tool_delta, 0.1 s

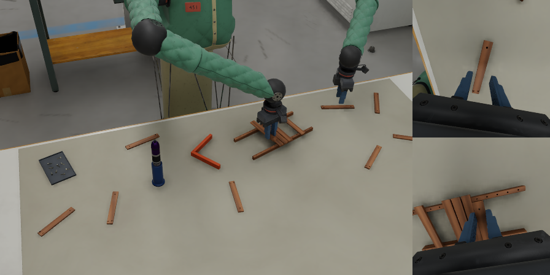R 260 1298 1430, 3 100 -4, -82 0 -57, 20. L 584 1302 1670, 0 100 0, 3 0 -100, 36. Base. Camera 1357, 0 68 74, 100 -1 0

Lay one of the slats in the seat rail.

R505498509500500500496 L499500512 B500500500
